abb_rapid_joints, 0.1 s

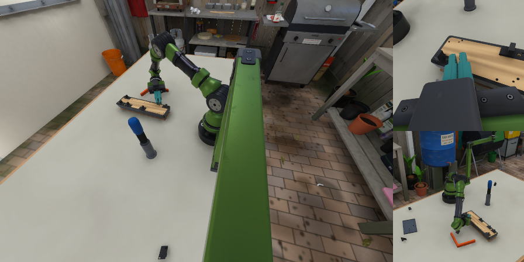R joints 23 61 -17 78 -19 146 135, 338 -98 62, -40 85 -34, 91 42 0, 5. Camera -3 427 540, 14 -60 -78, -97 -23 0
MoveAbsJ [23.2,61.1,-16.7,78.0,-19.4,146.5,134.5], vmax, fine, tool0;
g_MoveTo 5.2;

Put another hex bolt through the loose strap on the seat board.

MoveAbsJ [23.5,60.0,-16.0,78.2,-19.9,146.4,133.5], vmax, fine, tool0;
g_MoveTo 0.0;
